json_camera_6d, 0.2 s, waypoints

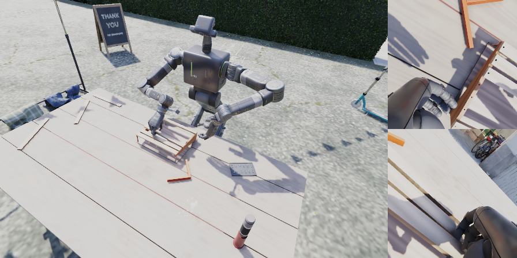R -241 27 1305, -15 75 64, -48 51 -72, 13, tips 17 26 107, 18 64 107, 6 44 69, -10 41 61, -21 40 55. L 35 7 1228, -66 -6 75, -12 -98 -18, 44, tips 15 -17 124, 21 -76 125, 4 -76 125, -13 -77 121, -28 -79 109. Base. Camera 948, 5 -76 -65
{"right": {"position": [-0.241, 0.027, 1.305], "rotation": [0.864, 0.416, -0.283, -0.479, 0.507, -0.716], "gripper": 0.013, "thumb": [0.017, 0.026, 0.107], "index": [0.018, 0.064, 0.107], "middle": [0.006, 0.044, 0.069], "ring": [-0.010, 0.041, 0.061], "little": [-0.021, 0.040, 0.055]}, "left": {"position": [0.035, 0.007, 1.228], "rotation": [-0.743, 0.206, -0.637, -0.117, -0.977, -0.179], "gripper": 0.044, "thumb": [0.015, -0.017, 0.124], "index": [0.021, -0.076, 0.125], "middle": [0.004, -0.076, 0.125], "ring": [-0.013, -0.077, 0.121], "little": [-0.028, -0.079, 0.109]}, "base": [0.000, 0.000, 0.000]}

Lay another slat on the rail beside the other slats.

{"right": {"position": [-0.244, 0.026, 1.306], "rotation": [0.866, 0.413, -0.283, -0.477, 0.511, -0.715], "gripper": 0.011, "thumb": [0.017, 0.026, 0.106], "index": [0.018, 0.062, 0.107], "middle": [0.006, 0.044, 0.070], "ring": [-0.010, 0.041, 0.063], "little": [-0.021, 0.040, 0.057]}, "left": {"position": [0.035, 0.007, 1.228], "rotation": [-0.743, 0.206, -0.637, -0.117, -0.977, -0.179], "gripper": 0.044, "thumb": [0.015, -0.017, 0.124], "index": [0.021, -0.076, 0.125], "middle": [0.004, -0.076, 0.125], "ring": [-0.013, -0.077, 0.121], "little": [-0.028, -0.079, 0.109]}, "base": [0.000, 0.000, 0.000]}
